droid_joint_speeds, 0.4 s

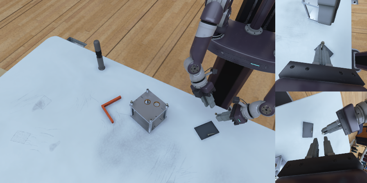R joints -1 6 65 78 61 42 -34, 429 -47 999, 8 59 -80, 25 77 59, 21. L joints -4 15 74 67 75 40 24, 436 22 940, 13 -64 -76, -99 0 -17, 4. Torso joints 794. Base. Camera 1066 -72 1863, -50 -29 -81, -49 87 0

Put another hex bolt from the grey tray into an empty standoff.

[-0.06, -0.08, 0.39, -0.24, 0.36, -0.02, -0.97, 0.78, 0.00, 0.00, 0.00, 0.00, 0.00, 0.00, 0.00, 1.00, 0.000, 0.000, 0.000, 0.000]
